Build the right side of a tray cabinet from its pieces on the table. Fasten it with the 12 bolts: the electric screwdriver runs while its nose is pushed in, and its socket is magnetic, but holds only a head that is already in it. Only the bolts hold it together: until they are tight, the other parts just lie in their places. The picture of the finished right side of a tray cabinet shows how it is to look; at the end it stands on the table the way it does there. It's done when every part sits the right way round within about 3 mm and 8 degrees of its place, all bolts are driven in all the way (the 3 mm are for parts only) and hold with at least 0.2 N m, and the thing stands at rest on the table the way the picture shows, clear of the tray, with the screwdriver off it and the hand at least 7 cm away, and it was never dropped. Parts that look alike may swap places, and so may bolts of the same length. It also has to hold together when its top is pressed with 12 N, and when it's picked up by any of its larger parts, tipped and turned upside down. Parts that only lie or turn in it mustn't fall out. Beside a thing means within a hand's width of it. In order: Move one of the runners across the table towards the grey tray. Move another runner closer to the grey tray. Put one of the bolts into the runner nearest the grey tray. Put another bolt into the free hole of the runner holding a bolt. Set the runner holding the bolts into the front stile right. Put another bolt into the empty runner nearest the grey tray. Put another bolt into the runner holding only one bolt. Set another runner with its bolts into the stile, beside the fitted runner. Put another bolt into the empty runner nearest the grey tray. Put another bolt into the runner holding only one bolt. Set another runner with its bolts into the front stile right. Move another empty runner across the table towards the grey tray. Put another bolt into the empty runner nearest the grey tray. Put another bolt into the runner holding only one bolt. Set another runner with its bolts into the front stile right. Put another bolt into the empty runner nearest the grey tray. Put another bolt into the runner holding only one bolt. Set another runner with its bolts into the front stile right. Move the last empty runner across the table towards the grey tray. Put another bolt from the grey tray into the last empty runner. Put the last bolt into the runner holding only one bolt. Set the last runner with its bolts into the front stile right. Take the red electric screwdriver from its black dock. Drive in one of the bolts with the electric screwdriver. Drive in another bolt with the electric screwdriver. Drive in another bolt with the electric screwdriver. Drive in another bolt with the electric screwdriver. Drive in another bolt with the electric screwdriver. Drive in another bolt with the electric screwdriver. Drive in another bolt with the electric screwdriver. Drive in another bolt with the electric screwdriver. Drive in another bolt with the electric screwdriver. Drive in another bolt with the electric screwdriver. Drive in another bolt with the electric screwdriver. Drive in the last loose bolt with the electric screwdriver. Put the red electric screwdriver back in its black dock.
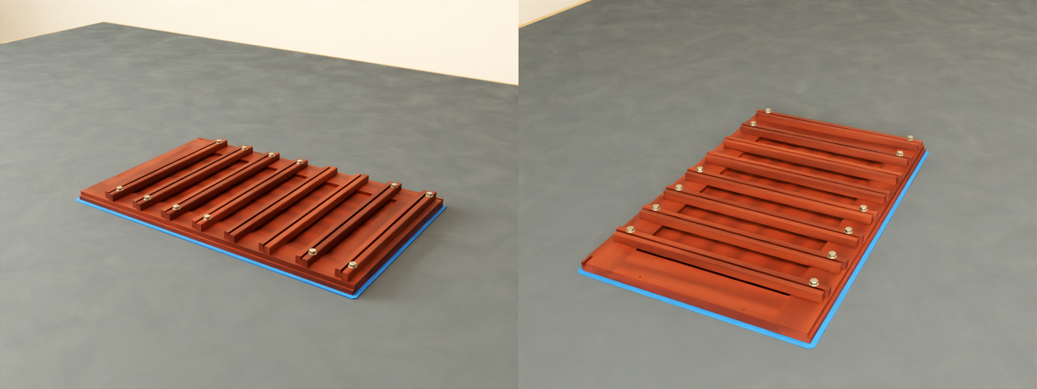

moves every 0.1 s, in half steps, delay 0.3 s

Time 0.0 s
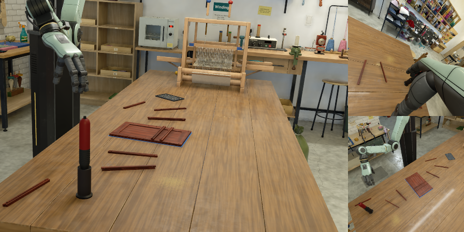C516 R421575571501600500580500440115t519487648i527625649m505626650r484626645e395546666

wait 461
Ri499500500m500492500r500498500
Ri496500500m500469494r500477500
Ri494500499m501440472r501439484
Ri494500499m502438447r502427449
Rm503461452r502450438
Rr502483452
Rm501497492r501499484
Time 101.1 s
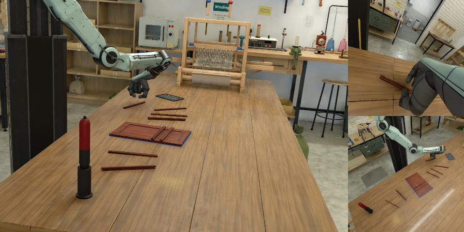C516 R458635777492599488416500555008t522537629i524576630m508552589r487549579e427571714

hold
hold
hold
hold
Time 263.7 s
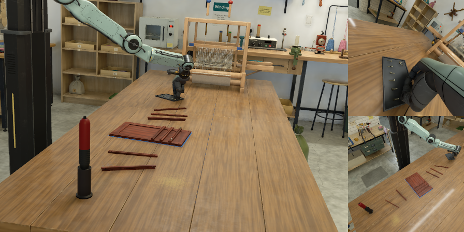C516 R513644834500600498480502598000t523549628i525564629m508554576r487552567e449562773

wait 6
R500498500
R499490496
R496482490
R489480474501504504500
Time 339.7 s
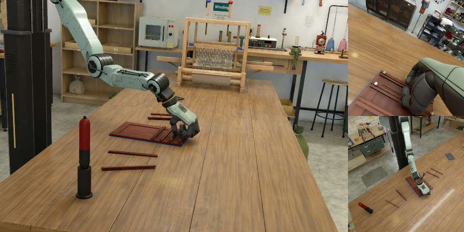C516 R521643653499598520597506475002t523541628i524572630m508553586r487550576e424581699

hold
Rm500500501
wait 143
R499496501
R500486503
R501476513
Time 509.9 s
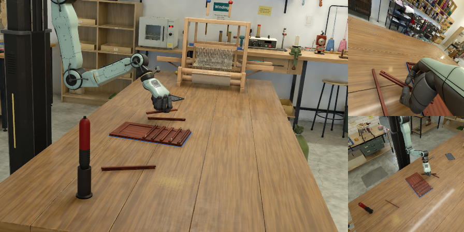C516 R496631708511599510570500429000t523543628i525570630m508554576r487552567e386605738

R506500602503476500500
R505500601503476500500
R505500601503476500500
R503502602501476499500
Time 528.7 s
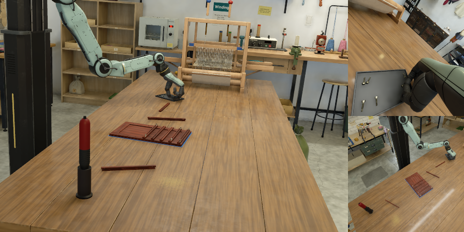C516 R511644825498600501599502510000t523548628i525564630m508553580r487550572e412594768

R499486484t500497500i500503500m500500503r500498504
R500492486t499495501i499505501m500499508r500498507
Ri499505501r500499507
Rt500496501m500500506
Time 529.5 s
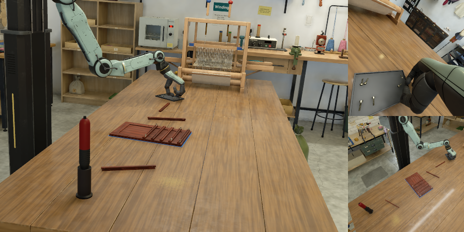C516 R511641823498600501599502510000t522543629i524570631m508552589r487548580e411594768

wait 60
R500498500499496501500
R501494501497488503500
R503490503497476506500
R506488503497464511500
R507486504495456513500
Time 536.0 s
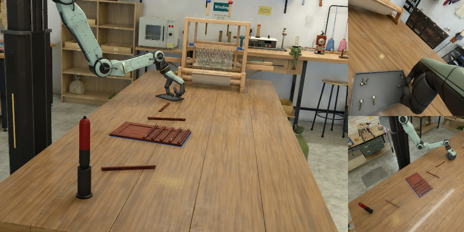C516 R511641823497600501599502511000t522542629i524570631m508553589r487548580e412594768

R508484506495452513500
R507490504498450510500
R507494504503448506500
R506496503506448500500
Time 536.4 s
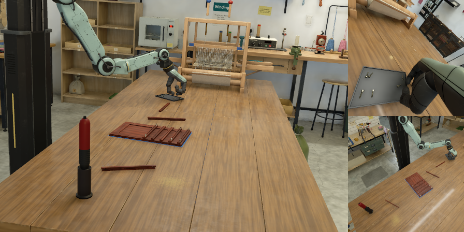C516 R512638824490599495591511540000t522542629i524570631m508553589r487548580e419590768

R506498503507448499500
R508498503510448496500
R508496503512450492500
R507500502512458492500
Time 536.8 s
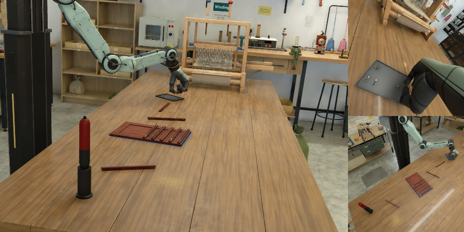C516 R513637825490599492571513569000t522542629i524570631m508553589r487548580e424588767

R506508500509468495500
R503520500506482497500
R500526500
R500520500500500500500
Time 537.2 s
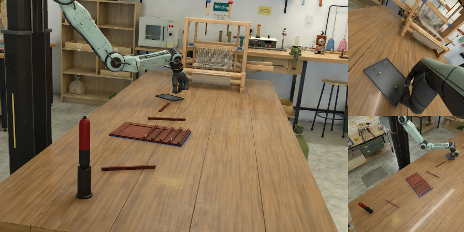C516 R515637826498600497539503592000t522542629i524570631m508553589r487548580e430584765

hold
hold
hold
hold
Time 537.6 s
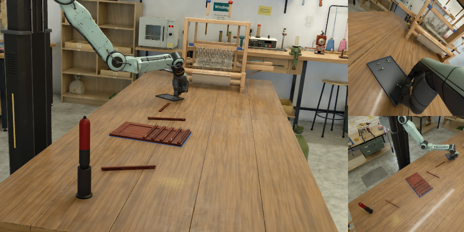C516 R515641826499600499534502594000t522542629i524570631m508553589r487548580e430584764

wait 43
R499500499
R491504503500498500500
R484508507500496500500
R484510507
R489514505500498500500
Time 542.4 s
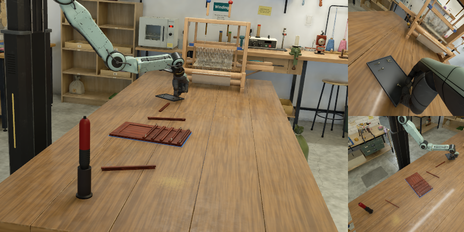C516 R514641827499600499534502594000t522542629i524570631m508553589r487548580e430585764

R494516503
R499514501
R500508500
hold
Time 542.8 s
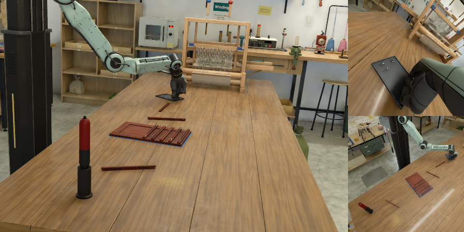C516 R512644828499600498532502595000t522542629i524570631m508553589r487548580e428586764

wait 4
Rt500502499
Rt500504499i500498499m500500498r500500498
Rt500504499i500497499m500500496r500500496
Rt500503499
Rm500500496r500500496
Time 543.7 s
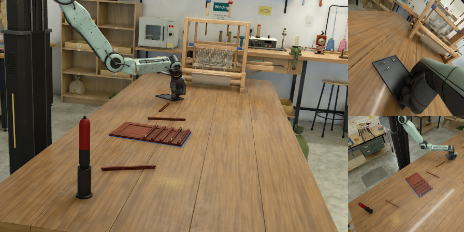C516 R512645828499600499532502595000t522543628i524570630m508553589r487548580e428586764

Rt500501500i500499500m500500496r500500497
Rt500501500i500499500m500500496r500500497
Rt500501500m500500496r500501497
Rt500502500i500499500m500500497
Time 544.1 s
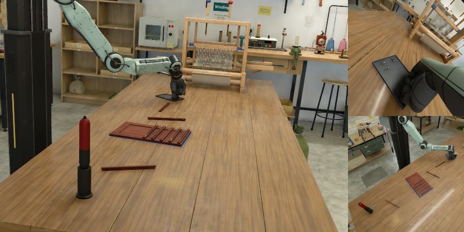C516 R512645828499600499532502595000t522547627i525567629m508553584r487548575e428586764

Ri500499500r500501498
Rr500501498
Ri500499500
hold
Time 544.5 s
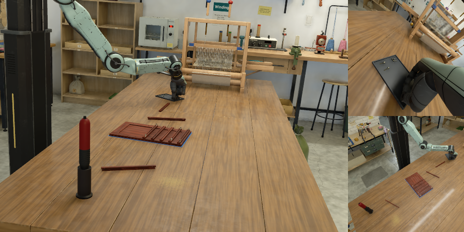C516 R512645828499600499532502595000t522548627i525566629m508553580r487549572e428586764

hold
Rt500502499i500498500
hold
hold
hold
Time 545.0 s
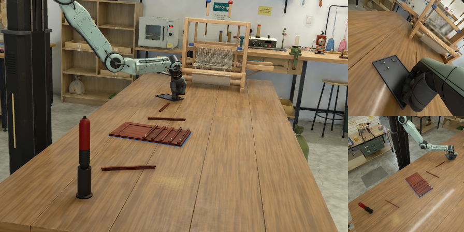C516 R512645828499600499532502595000t522548628i525566629m508553579r487550570e428586764

hold
hold
R500502500500498500500
R500500500500492500500
R500500500500484500500
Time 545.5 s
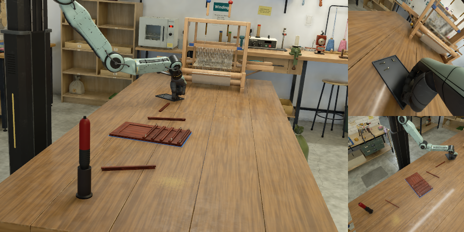C516 R512645828499600499532502595000t522548628i525566630m508553579r487550570e428586764

R500500500500478500500
R500500500500476500500
R500500500500476500500
R500500500500478500500
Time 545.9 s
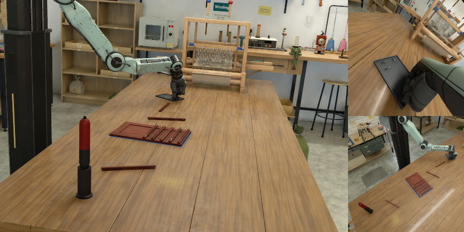C516 R512645828499600499526502597000t522548628i525566630m508553579r487550570e430584765

R500500500500486500500
hold
hold
hold
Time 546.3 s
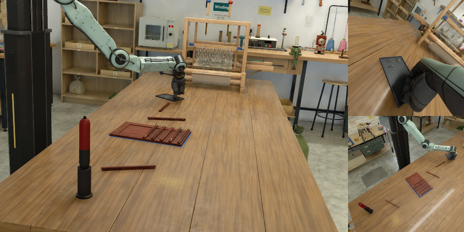C516 R512645828499600498508502600000t522548628i525566630m508553579r487550570e435580766

hold
hold
Rt500501500
Rt500501500i500500501
Rt500499500i500501500
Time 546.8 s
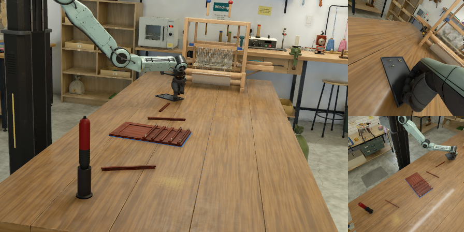C516 R512645828499600498506502600000t522548628i525566630m508553579r487550570e435580766

hold
Rt500498500i500502500
Rt500498500i500502500
Rt500497500i499504500
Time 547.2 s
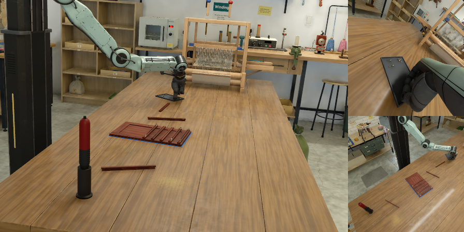C516 R512645828499600499506502600000t522548628i525566630m508553579r487550570e435580766

hold
hold
Ri500500501
Ri500499500
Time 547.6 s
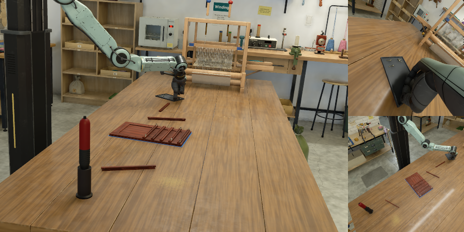C516 R512645828499600498506502600000t522545628i524570630m508553579r487550570e435580766

hold
R500500500
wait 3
Rm500500503r500499502
Rt500499500i500501500m500500506r500499506
Rm500500507r500499507
Rt500499501i500501501m500500506r500499506
Rr500499504
Rm500500502
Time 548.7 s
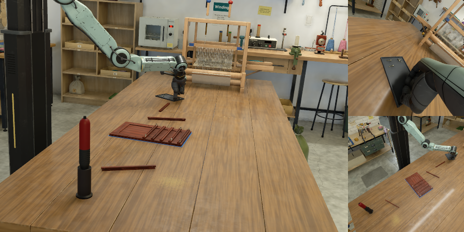C516 R512645828499600498506502600000t522544628i524570630m508552583r487549574e435580766

Rm500500502
hold
hold
hold
hold
Ri499500500
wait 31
Ri499501501
hold
hold
hold
hold
hold
hold
R500500500
R500492500
R503480500
R506466500499496501500i500500499
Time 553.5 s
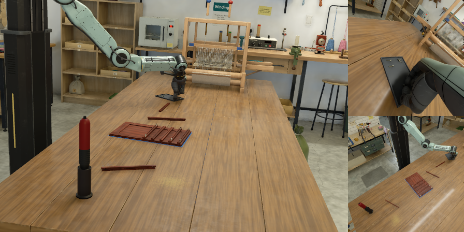C516 R512645828499600499506501600000t522543629i524570631m508552589r487548579e435580766

R510462499499492501500i500499499r500500501
R516478499500490500500
R516500499500490500500
R510514499500494500500
